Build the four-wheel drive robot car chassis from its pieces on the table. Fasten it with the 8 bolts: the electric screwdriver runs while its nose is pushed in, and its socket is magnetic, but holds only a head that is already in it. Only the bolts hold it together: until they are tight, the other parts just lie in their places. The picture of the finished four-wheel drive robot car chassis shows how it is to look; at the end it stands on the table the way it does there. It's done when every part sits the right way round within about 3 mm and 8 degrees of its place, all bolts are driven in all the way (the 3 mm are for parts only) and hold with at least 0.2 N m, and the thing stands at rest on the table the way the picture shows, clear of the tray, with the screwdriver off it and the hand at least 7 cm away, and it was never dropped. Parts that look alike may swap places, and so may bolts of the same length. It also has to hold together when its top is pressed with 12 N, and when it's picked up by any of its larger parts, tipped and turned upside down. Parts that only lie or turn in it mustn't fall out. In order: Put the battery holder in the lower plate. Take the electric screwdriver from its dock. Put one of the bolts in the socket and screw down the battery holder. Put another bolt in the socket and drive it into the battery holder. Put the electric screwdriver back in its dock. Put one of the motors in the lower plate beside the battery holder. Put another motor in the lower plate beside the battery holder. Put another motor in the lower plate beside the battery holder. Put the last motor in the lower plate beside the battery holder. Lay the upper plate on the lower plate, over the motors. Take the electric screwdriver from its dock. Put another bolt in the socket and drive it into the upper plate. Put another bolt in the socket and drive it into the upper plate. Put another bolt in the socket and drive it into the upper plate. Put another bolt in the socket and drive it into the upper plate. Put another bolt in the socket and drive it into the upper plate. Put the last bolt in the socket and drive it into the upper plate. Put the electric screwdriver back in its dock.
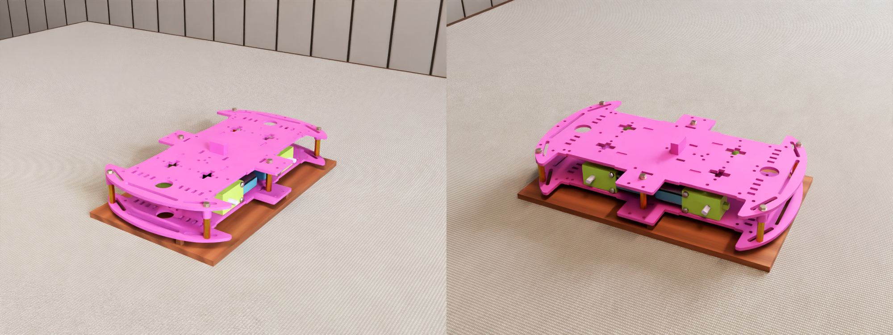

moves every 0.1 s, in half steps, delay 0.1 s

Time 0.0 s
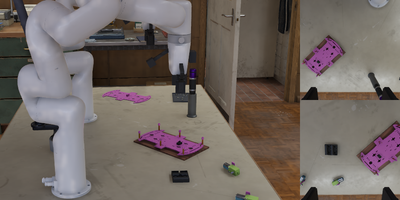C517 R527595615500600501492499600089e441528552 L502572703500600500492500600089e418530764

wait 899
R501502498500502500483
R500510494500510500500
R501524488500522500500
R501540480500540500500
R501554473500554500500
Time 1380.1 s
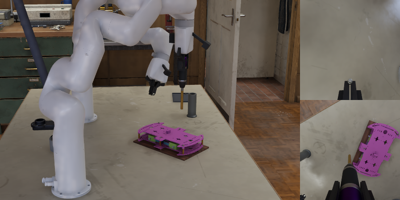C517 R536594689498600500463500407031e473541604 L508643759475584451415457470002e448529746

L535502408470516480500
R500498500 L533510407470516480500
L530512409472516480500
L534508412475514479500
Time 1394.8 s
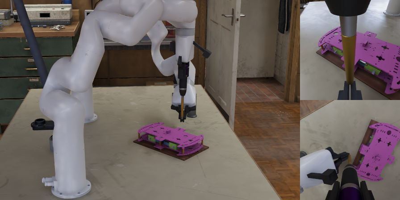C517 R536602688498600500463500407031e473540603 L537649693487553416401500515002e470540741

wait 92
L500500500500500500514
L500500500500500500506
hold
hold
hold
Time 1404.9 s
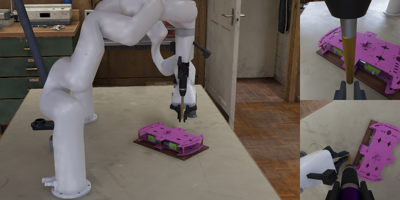C517 R536602688498600500463500407031e473540603 L537649693487553416401500515012e470540741

hold
R500492500
R500482500
R489470495501498498500
R473462487501492498500
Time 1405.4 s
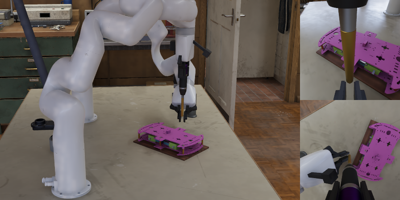C517 R535599688498600500464500407031e472540602 L537649693487553416401500515012e470540741

R454466478503486497500 L500498506
R439486463505482497500 L502498517
R424500457507476498500 L493496517502504499500
R422502459505476497500 L476492498505510497500
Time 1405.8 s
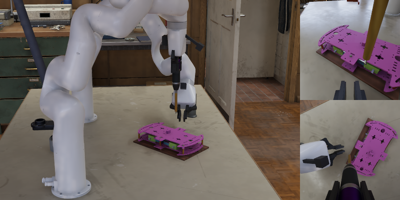C517 R522595681501600504477504403031e459530592 L536649696486554417401500516012e470540741

R422502457505478495500 L458486470507516498500
R424500457505478495500 L449482451509520498500
R428498458503476495500 L443482442509520496500
R424500457503476495500 L440482437509522496500
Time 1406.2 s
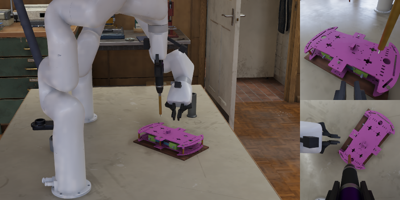C517 R508595673503600508492508401031e441525580 L527646688478558422404501528012e463535737

R424500459505476495500 L442482437509522498500
R426502458503478495500 L444484440507520498500
R442514468503482497500 L451498450506518500500
R461530482502488499500 L467516462504514499500
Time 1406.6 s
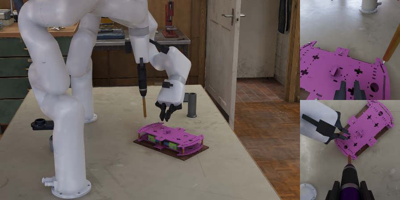C517 R490597663506599513512512402031e425527568 L513643673466564431410500544012e457532733

R484536492500496500500 L482524481
R494524498 L491522494500502500500
R502512501 L500512500
L502504501
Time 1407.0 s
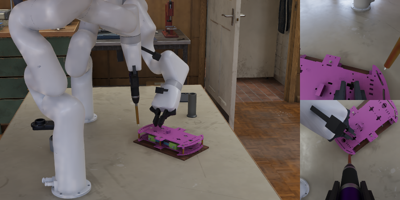C517 R488603662506599513514512402031e424527567 L511647671464564432412500547012e459533732

hold
hold
R500498500
hold
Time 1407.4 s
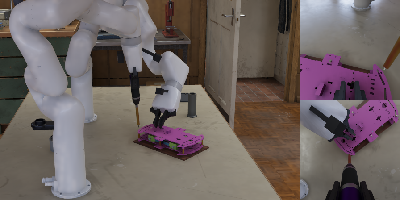C517 R488603662506599513514512402031e424527567 L511647671464564432412500547012e459533732

hold
hold
hold
hold
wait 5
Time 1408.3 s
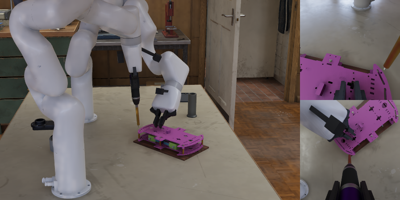C517 R488603662506599513514512402031e424527567 L511647671464564432412500547012e459533732

hold
hold
hold
hold
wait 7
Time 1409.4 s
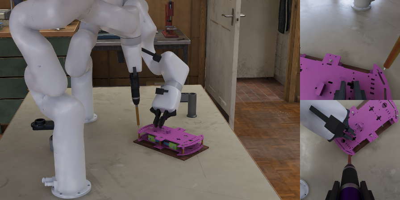C517 R488603662506599513514512402031e424527567 L511647671464564432412500547012e459533732

hold
hold
hold
hold
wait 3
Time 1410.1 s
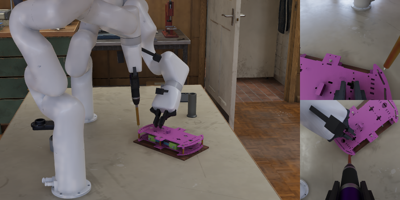C517 R488603662506599513514512402031e424527567 L511647671464564432412500547012e459533732

hold
hold
hold
hold
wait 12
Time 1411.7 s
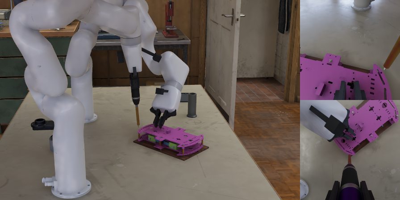C517 R488603662506599513514512402031e424527567 L511647671464564432412500547012e459533732

hold
hold
hold
hold
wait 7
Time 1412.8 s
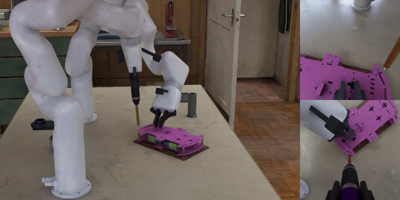C517 R488603662506599513514512402031e424527567 L511647671464564432412500547012e459533732

hold
hold
hold
hold
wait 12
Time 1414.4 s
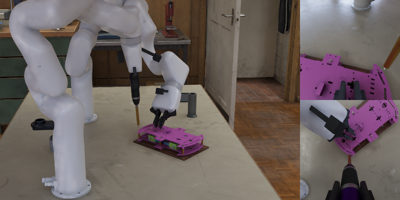C517 R488603662506599513514512402031e424527567 L511647671464564432412500547012e459533732

hold
hold
hold
hold
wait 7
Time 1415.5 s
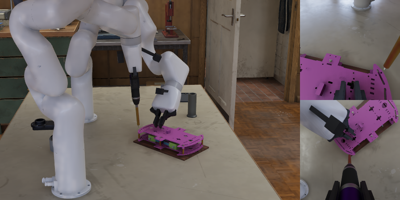C517 R488603662506599513514512402031e424527567 L511647671464564432412500547012e459533732

hold
hold
hold
hold
hold
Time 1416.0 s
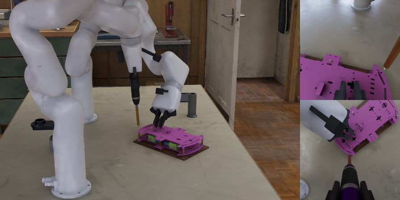C517 R488603662506599513514512402031e424527567 L511647671464564432412500547012e459533732

hold
hold
hold
hold
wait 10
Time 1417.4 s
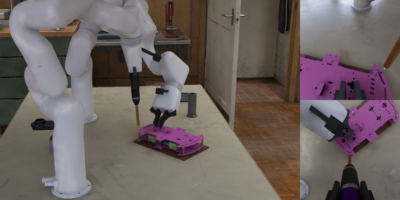C517 R488603662506599513514512402031e424527567 L511647671464564432412500547012e459533732

hold
hold
hold
hold
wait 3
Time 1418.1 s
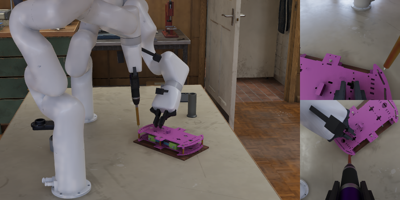C517 R488603662506599513514512402031e424527567 L511647671464564432412500547012e459533732

hold
hold
hold
hold
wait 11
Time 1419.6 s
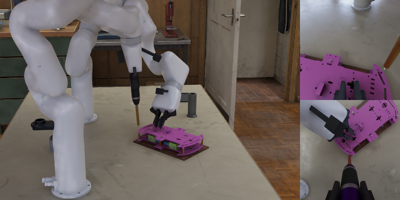C517 R488603662506599513514512402031e424527567 L511647671464564432412500547012e459533732

hold
hold
hold
hold
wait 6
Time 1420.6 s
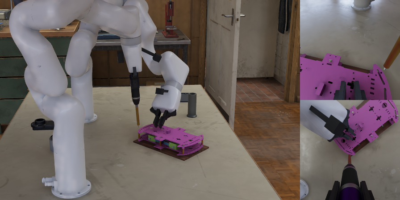C517 R488603662506599513514512402031e424527567 L511647671464564432412500547012e459533732

hold
hold
hold
hold
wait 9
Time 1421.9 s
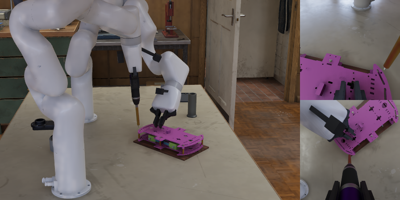C517 R488603662506599513514512402031e424527567 L511647671464564432412500547012e459533732

hold
hold
hold
hold
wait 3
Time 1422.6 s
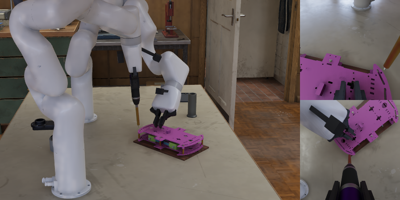C517 R488603662506599513514512402031e424527567 L511647671464564432412500547012e459533732

hold
hold
hold
hold
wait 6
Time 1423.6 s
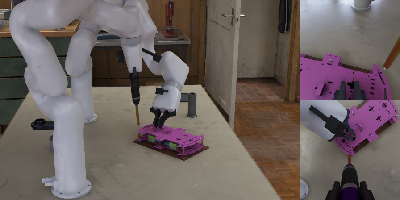C517 R488603662506599513514512402031e424527567 L511647671464564432412500547012e459533732

hold
hold
hold
hold
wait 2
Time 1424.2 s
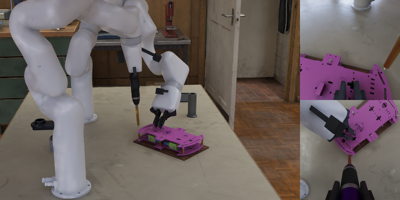C517 R488603662506599513514512402031e424527567 L511647671464564432412500547012e459533732

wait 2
R500500500 L500502500
R499506502 L499506502
R501512502 L499510502502502501500
R503512503 L501512502
R504508501 L501510502
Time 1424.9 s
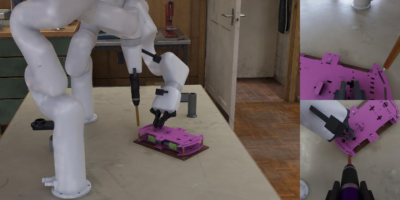C517 R489606663506599513514512402031e425527568 L511649671464565433412500547012e461534732

R500506500 L499508502
R500504500
R500502500 L498506501
hold
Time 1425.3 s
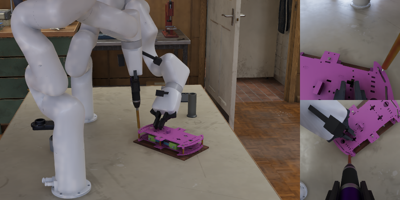C517 R489607663506599513514512402031e426527568 L511649671464564433412500548012e461534732

R500500500
R498500499
hold
hold
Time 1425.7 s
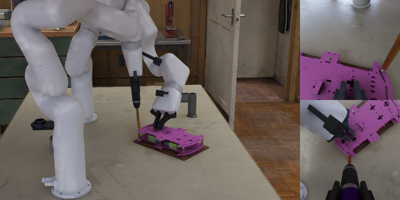C517 R488607662506599513514512402031e425527568 L511649671464564433412500548012e461534732

R499500498
hold
R501500498
hold
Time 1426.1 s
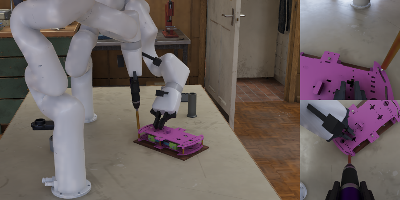C517 R488608662506599513514512402031e425527568 L511649671464564433412500548012e461534732

R501500498
R499498498
hold
hold
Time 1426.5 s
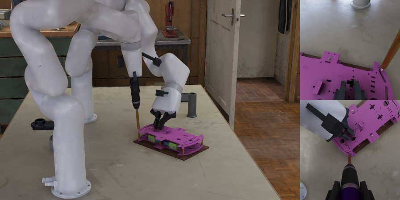C517 R488607662506599514514513402031e425527567 L511649671464564433412500548012e461534732

R500500500
R501500502
hold
R500498500
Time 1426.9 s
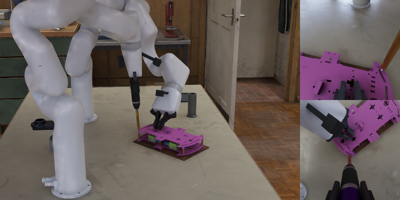C517 R488608662506599513514512402031e425527568 L511649671464564433412500548012e461534732

hold
hold
hold
hold
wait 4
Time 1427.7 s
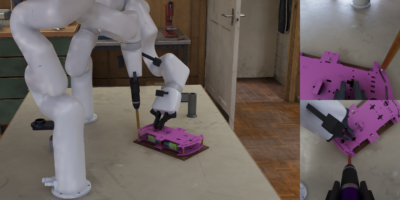C517 R488608662506599514514513402031e425527568 L511649671464564433412500548012e461534732

hold
hold
hold
hold
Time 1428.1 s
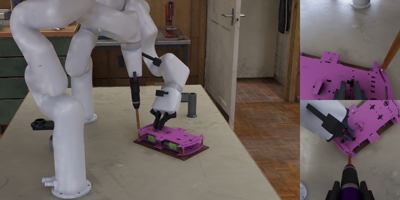C517 R488608662506599513514512402031e425527568 L511649671464564433412500548012e461534732

hold
hold
hold
hold
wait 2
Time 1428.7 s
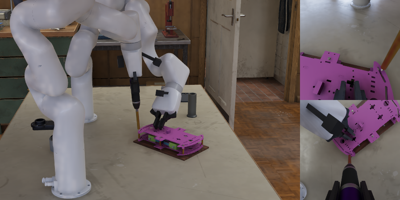C517 R488608662506599514514513402031e425527568 L511649671464564433412500548012e461534732

hold
hold
hold
hold
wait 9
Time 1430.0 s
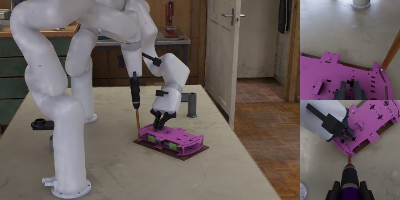C517 R488608662506599513514512402031e425527568 L511649671464564433412500548012e461534732

hold
hold
hold
hold
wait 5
